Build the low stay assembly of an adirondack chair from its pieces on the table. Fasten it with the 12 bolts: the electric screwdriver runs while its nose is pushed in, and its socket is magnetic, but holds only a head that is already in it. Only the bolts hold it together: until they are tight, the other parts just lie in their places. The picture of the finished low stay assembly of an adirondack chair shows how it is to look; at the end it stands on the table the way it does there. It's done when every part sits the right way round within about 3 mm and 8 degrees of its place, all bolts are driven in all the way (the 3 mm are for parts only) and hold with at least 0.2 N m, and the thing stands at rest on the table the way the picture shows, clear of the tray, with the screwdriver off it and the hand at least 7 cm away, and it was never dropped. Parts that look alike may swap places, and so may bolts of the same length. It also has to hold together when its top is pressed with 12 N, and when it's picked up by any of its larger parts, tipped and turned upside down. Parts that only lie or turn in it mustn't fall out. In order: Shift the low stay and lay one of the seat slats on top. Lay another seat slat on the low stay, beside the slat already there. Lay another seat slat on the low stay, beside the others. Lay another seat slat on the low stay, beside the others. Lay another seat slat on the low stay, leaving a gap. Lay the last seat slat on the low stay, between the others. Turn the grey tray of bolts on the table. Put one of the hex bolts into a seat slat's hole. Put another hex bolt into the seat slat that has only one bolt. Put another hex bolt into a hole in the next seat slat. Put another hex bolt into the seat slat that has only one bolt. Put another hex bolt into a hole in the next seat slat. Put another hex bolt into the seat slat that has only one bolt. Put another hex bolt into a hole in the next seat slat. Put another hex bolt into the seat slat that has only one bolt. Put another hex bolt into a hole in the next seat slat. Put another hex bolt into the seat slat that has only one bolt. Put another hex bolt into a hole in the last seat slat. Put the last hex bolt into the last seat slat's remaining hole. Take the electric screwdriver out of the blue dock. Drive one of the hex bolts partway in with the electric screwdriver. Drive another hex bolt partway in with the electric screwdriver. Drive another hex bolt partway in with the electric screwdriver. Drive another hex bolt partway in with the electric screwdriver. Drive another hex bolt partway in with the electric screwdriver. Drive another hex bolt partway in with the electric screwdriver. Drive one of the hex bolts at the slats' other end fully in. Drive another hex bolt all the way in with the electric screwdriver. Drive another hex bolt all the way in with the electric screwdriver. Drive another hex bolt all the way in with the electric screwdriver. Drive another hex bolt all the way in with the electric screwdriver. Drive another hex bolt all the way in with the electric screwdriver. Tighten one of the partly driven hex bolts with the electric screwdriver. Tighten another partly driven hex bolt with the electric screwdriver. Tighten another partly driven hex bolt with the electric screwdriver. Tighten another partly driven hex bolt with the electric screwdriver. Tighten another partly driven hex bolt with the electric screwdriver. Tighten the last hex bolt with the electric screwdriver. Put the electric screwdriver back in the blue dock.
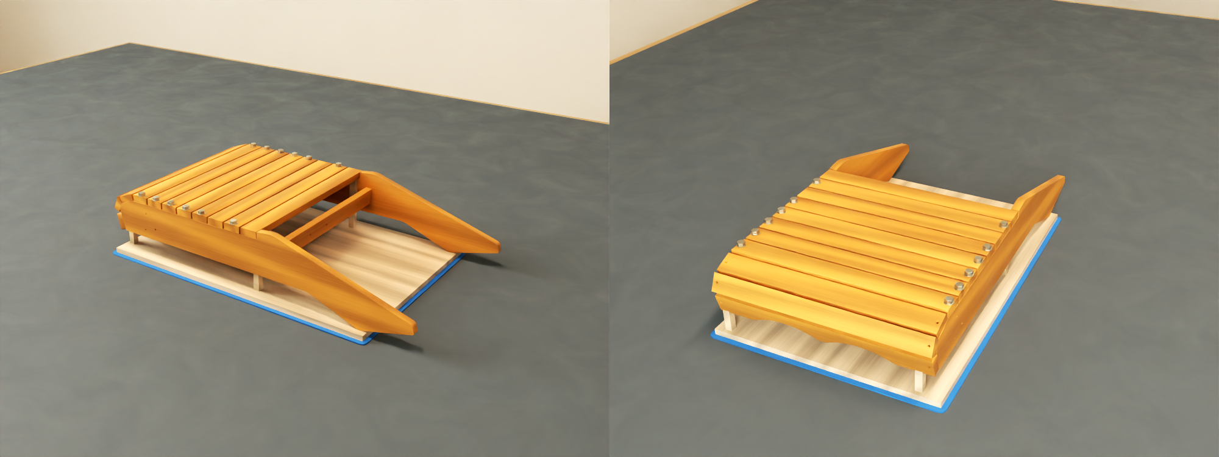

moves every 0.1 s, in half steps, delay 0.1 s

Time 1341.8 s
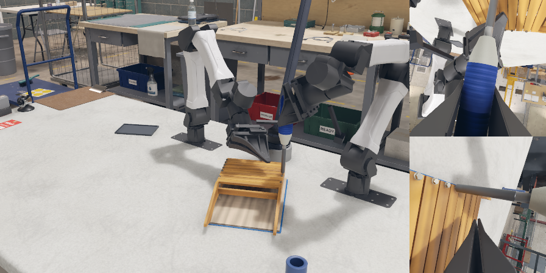C523 R541629514519550416525414455002 L548602516430547554441504420037

hold
hold
hold
hold
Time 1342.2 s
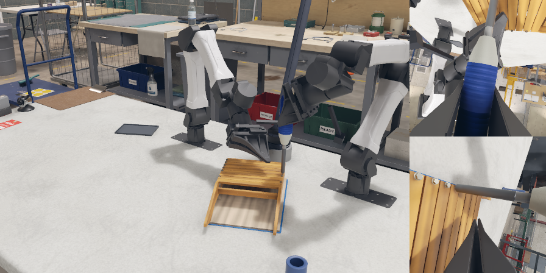C523 R541629514519550416525414455002 L548602516430547554441504420037

hold
hold
L494480503499502510500
L496488502499502506500
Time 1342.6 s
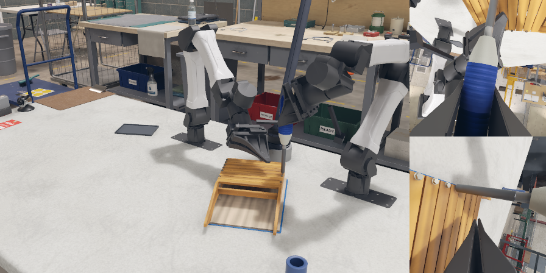C523 R541629514519550416525414455002 L548602516430547554441504420037

L500496500498500500500
L504506498498500496500
L504514496499498492500
L505522493501498488500
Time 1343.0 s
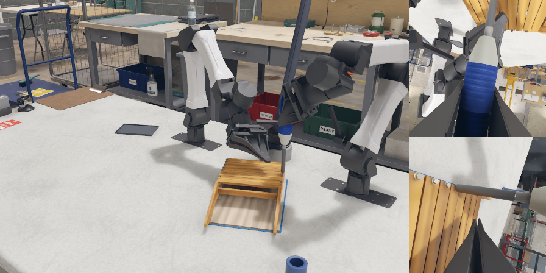C523 R541629514519550416525414455002 L548603516430547554441504420037

L505526491500498484500
L507530489500496484500
L507530491500496482500
L509530491
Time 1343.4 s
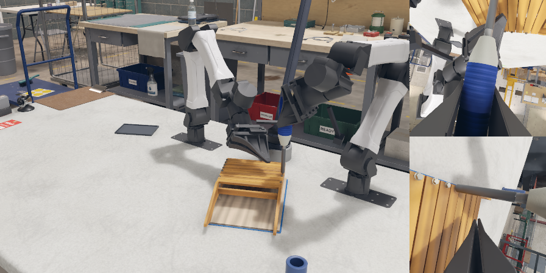C523 R541629514519550416525414455002 L547603515431548554441506420037

L511530491
hold
L511528491498496484500
hold
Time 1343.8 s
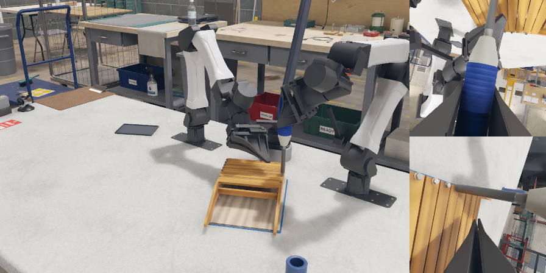C523 R541629514519550416525414455002 L547604515431548554441507420037

L511530491
hold
hold
hold
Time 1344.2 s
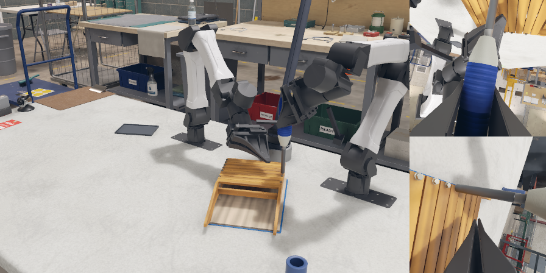C523 R541629514519550416525414455002 L547604515431548554441507420037

hold
L511530491
L509530491498498484500
hold
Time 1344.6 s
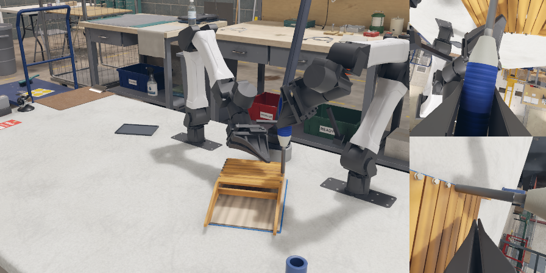C523 R541629514519550416525414455002 L547604515431548554441507420037

hold
L511530491
hold
L511528491498496484500
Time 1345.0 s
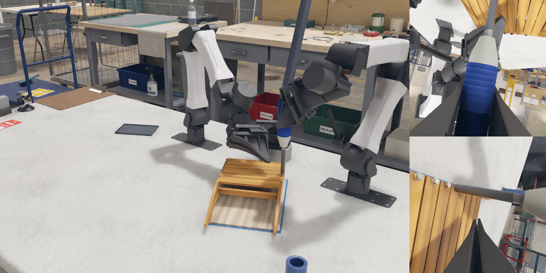C523 R541629514519550416525414455002 L547604515432549555441508420037

hold
hold
L511528491
hold
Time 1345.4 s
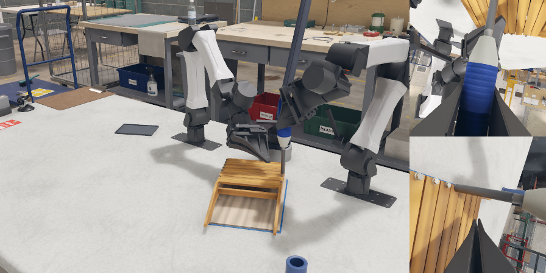C523 R541629514519550416525414455002 L547604515432549555441508420037

L509528491
hold
hold
L509530491
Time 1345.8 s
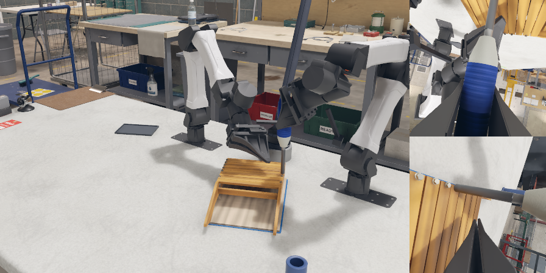C523 R541629514519550416525414455002 L547605515432549555441508420037

hold
hold
L509530489
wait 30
L509522493497498488500
L504502500496500498500
L500482504495502509500
L495462509496504521500
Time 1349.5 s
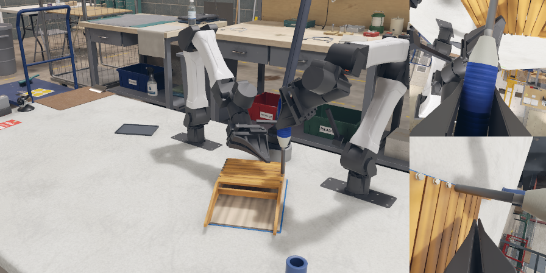C523 R541629514519550416525414455002 L547604515432548555441508420037

L489446513495506529500
L485438514495508533500
L484432516495510535500
L485432514496510537500
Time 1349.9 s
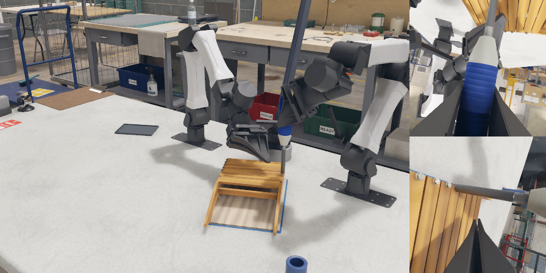C523 R541629514519550416525414455002 L548603515431547555440505420037

L487434513495510535500
L493444511493508529500
L499448510489506527500
L505448514485504528500
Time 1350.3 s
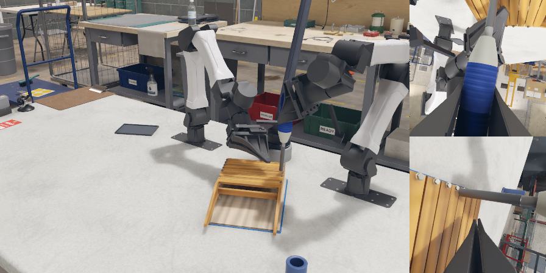C523 R541629514519550416525414455002 L548601516429545554440501420037

L510448515485504530500
L507454511487502525500
R497500510 L499458510490506523500
R497500514 L487456513494512523500
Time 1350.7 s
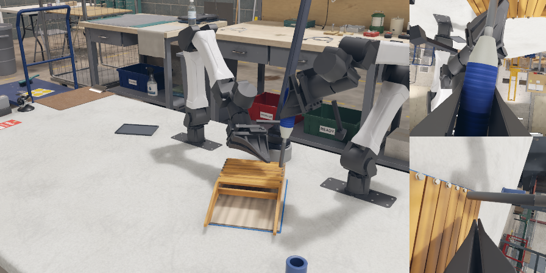C523 R541629514519550416525414455002 L550598517426543552440493420037

R498502518 L480452518498518522500
R499502526502504500500 L478450520498520524500
R499502530 L478446524496522524500
R499502532 L480444524497520526500
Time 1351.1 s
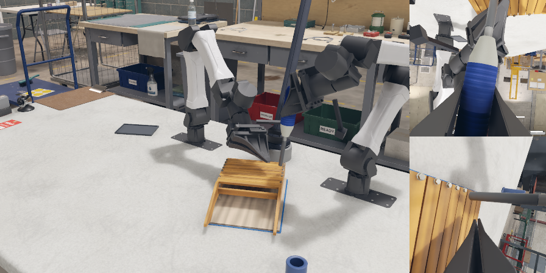C523 R541629515519550416525414455002 L550597518427543553438493422037

R499502530 L484450524498518524500
R497504526502502500500 L490466519502512516500
L493484515505508506500
R498506516 L499498512506504497500
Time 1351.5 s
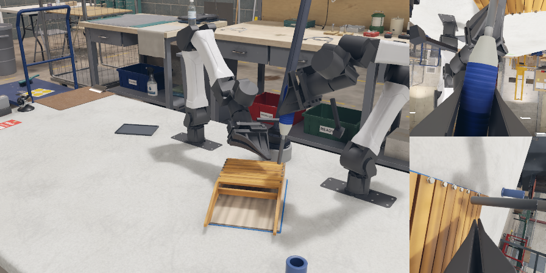C523 R542629518519550415525414455002 L549597520429543556435492424037

R497506514 L503510510509502491500
L505512510509500489500
L505512508507500491500
L501510508
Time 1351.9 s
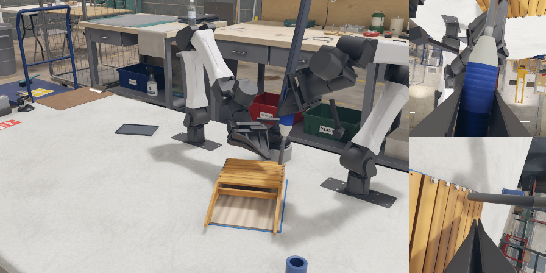C523 R542629519520550415525414455002 L550598521431544557435497424037

L499504508506502497500
L497500508
hold
hold
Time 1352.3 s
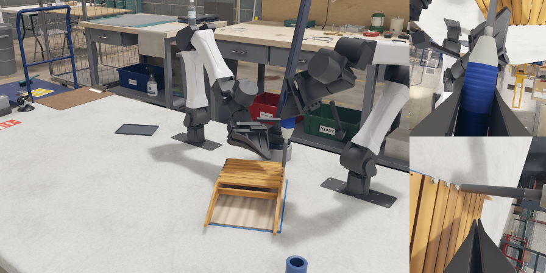C523 R542629519520550415525414455002 L551600521432546557435500424037

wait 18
L495490507503504506500
L493480507501506512500
L489470509500508516500
L489468509498510518500
L487468509496510521500
hold
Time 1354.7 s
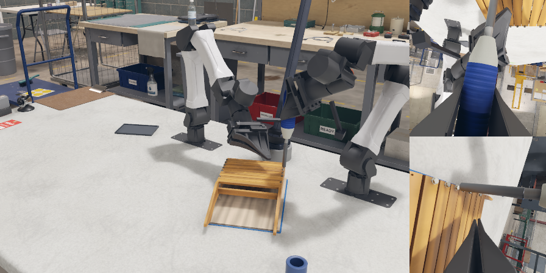C523 R542629519520550416525414455002 L551600521433546558435501424037

L489468509496510521500
hold
L489470509498510518500
L487474507500510516500
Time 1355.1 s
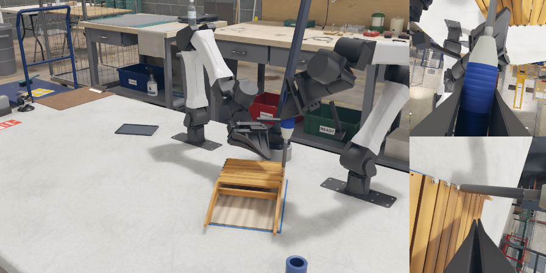C523 R542629519520550416525414455002 L551600521433546558434499424037

L484476506501508512500
L482482506503508510500
L482484506505508508500
L484486506503506508500
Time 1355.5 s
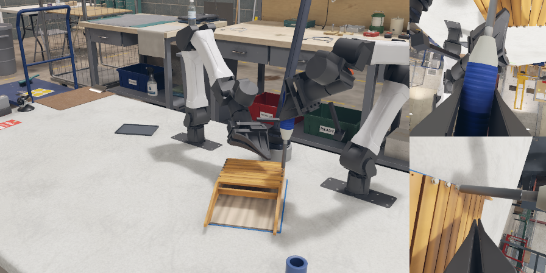C523 R542629519520550416525414455002 L550601521434547558434501425037

L486486503503506508500
hold
hold
L488480505501506510500
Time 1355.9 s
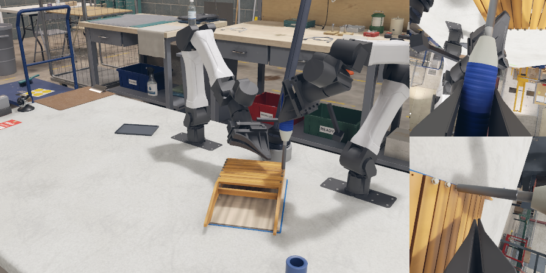C523 R542629519520550416525414455002 L549602521435547559434503425037

hold
hold
hold
hold
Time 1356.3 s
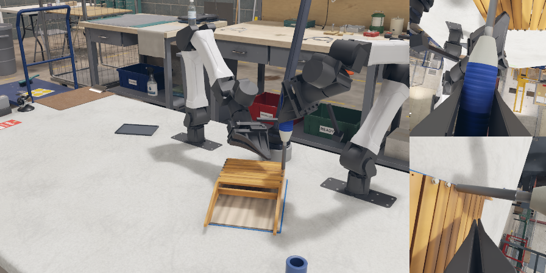C523 R542629519520550416525414455002 L549602521435547559434503425037

hold
hold
hold
hold
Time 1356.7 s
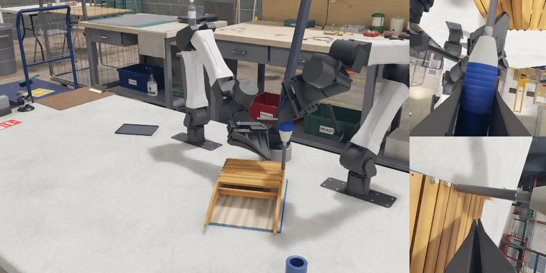C523 R542629519520550416525414455002 L549602521435547559434503425037

hold
hold
hold
hold
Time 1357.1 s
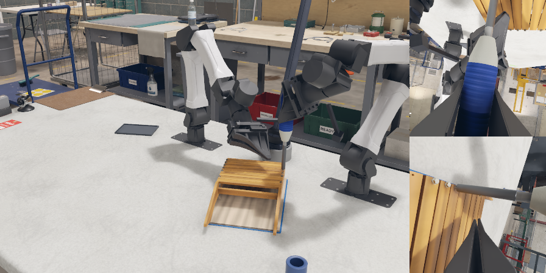C523 R542629519520550416525414455002 L549602521435547559434503425037

hold
hold
hold
hold
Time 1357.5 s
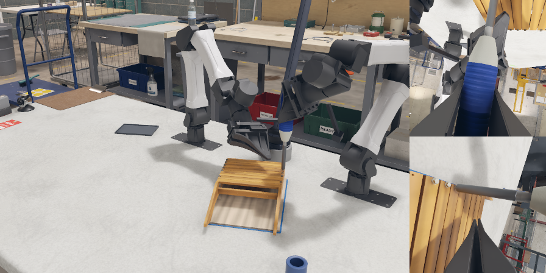C523 R542629519520550416525414455002 L549602521435547560434503425037

hold
L492480505501504510500
L496486504501504508500
L500492502498502504500
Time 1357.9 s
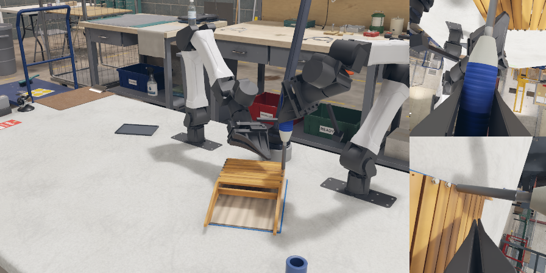C523 R542629519520550416525414455002 L549602520435547559434503425037

L504500500498500500500
L506510497499500494500
L505518493499498490500
L503524492501498486500
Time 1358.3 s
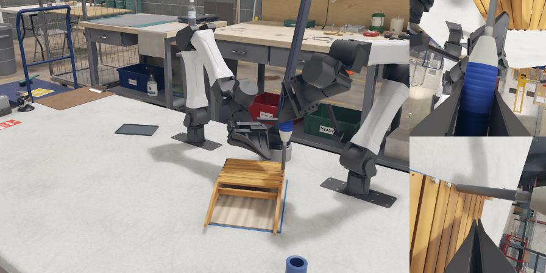C523 R542629519520550416525414455002 L549602520435548559434503425037

L503530492500498484500
L503532490500498482500
L505532489498498482500
L507532489498496482500
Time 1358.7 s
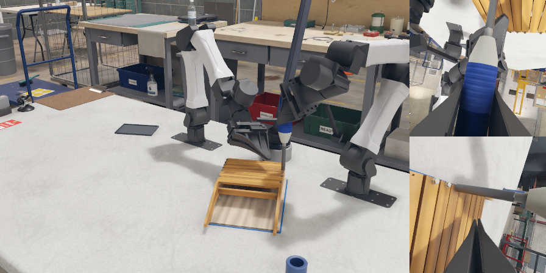C523 R542629519520550416525414455002 L548604520436548560434506425037

L509530491
hold
hold
hold
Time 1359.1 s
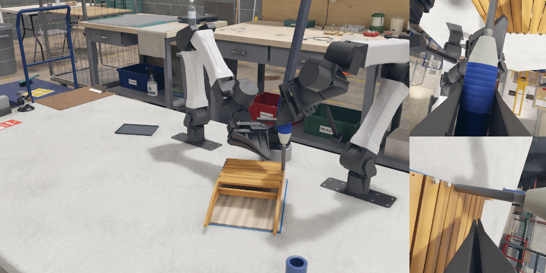C523 R542629519520550416525414455002 L548604520437549560434507425037

L511530491
L509530491
hold
hold
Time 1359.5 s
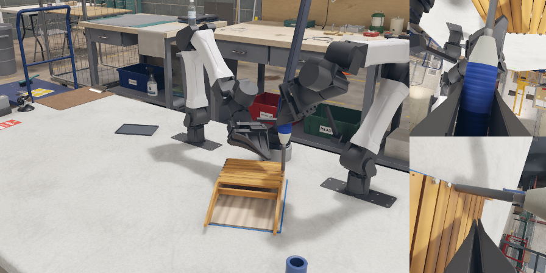C523 R542629519520550416525414455002 L548604520437549560434507425037

L509530491496498484500
hold
L509530491
L509530491496498484500
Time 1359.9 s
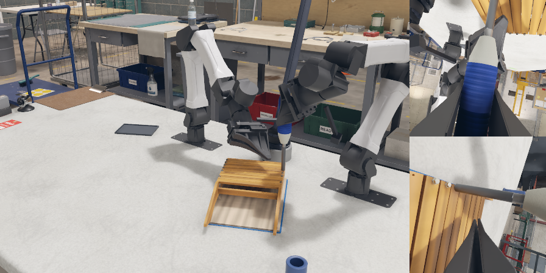C523 R542629519520550416525414455002 L548604520437549560434507425037

hold
hold
L511530491
hold
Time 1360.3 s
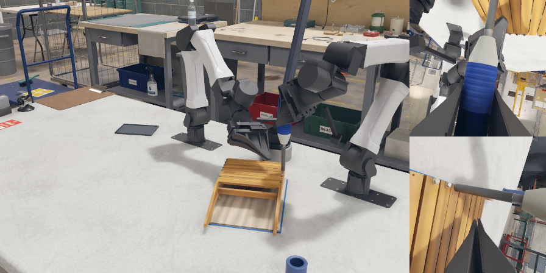C523 R542629519520550416525414455002 L548604519437549560434508425037

hold
hold
hold
L509530491496498484500
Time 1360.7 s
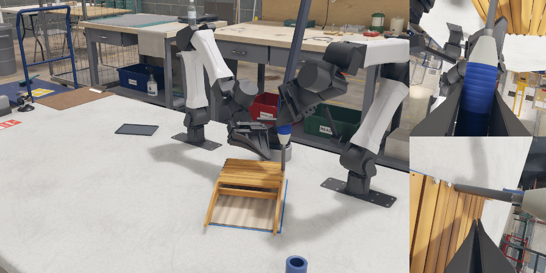C523 R542629519520550416525414455002 L548604519437549560434508425037

hold
hold
hold
L511528491
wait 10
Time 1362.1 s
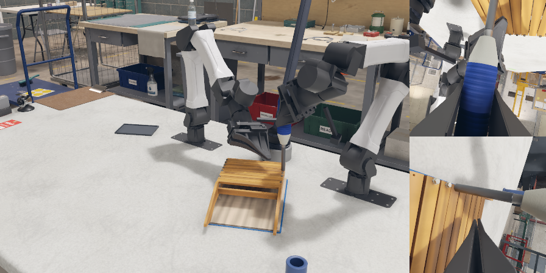C523 R542629519520550416525414455002 L548604519437549561434508425037

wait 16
L509522493495498490500
L506504497496500498500
L500484502497502510500
L495464509498506520500
L489448513499508528500
L486438516499510532500
L484434516499510534500
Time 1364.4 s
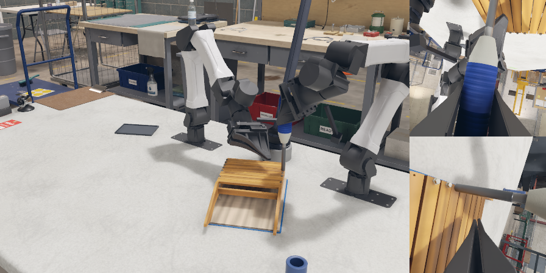C523 R542629519520550416525414455002 L548603520436548560434506425037

L484432518498510536500
L488432517496510537500
L494436517494508535500
L499442514491506533500
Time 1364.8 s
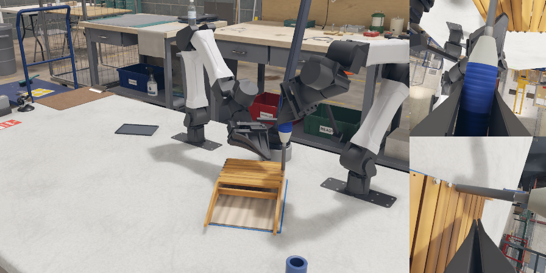C523 R542629519520550416525414455002 L549602520435547560434504425037

L507444513489504531500
L510446515487504531500
L507450513
L499454514492508525500
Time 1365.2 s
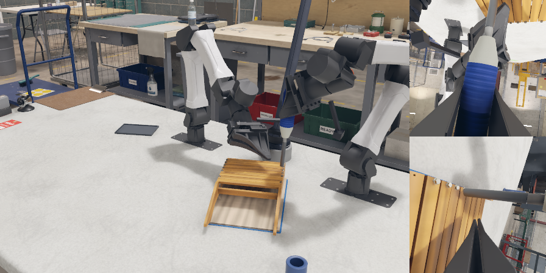C523 R542629519520550416525414455002 L550599521432545558434496425037

R495504515 L488452517498514524500
R496504519 L478446520501520526500
R496504524 L476444525501522528500
R499504530 L477440529501524530500
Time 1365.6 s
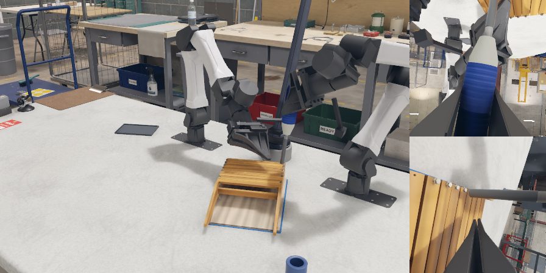C523 R542630519520550416525414455002 L551598522431544558433493426037

R501502532 L481442530499522530500
R501504530 L485448526501518526500
R498504524 L490464519502514518500
R498506518504502500500 L495482515505508508500
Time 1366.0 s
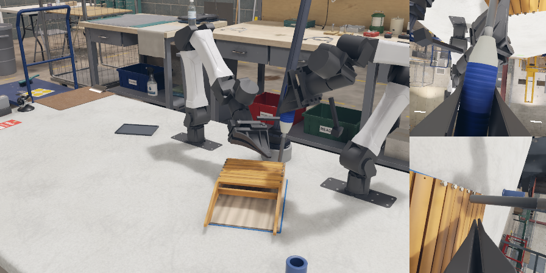C523 R543629522520549415525414456002 L551597525434543562429492430037

R495506515 L499498510506504499500
L503508512507502493500
L505512512507502491500
L503512512507502491500
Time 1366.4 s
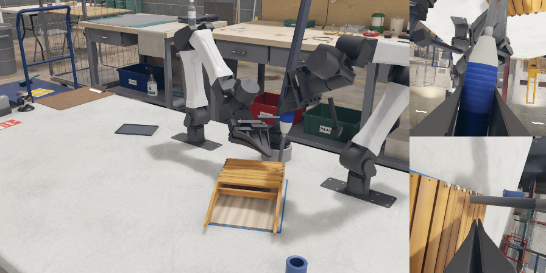C523 R543629523520550416525414455002 L551598525435543562429494430037

L501510510507502493500
hold
hold
hold
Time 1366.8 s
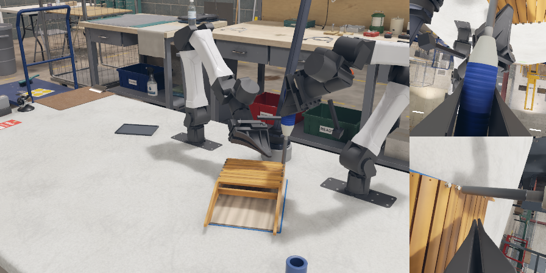C523 R543629523520550416525414455002 L552600526437546563429500430037

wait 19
L494484505503502506500
L490472503503500512500
L490468503
L488468501503500514500
L488468501502502516500
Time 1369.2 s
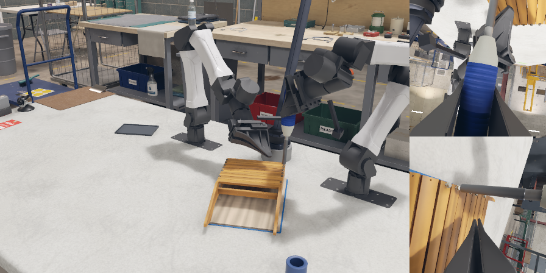C523 R543629523520550416525414455002 L552600526437546563429501429037

L488470501498504518500
hold
L488470499
L488472499
L486476497499504514500
L484480498501504512500
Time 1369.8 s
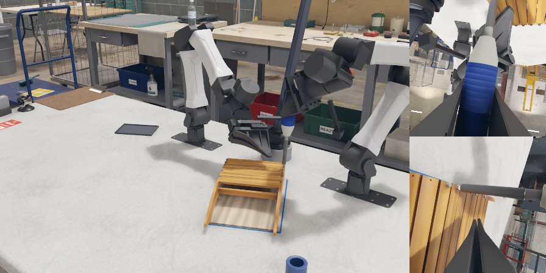C523 R543629523520550416525414455002 L552600525437546563430500429037

L482484500505504508500
L482486498505504506500
L484486498505504506500
L486484499
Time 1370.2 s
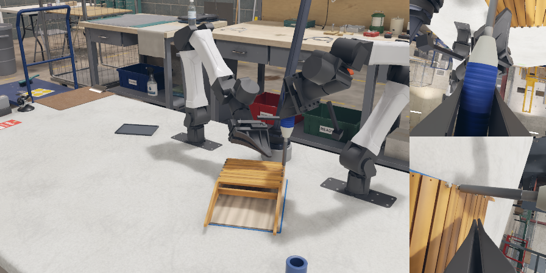C523 R543629523520550416525414455002 L551601524438547563430503429037

hold
L490478501501502510500
hold
hold
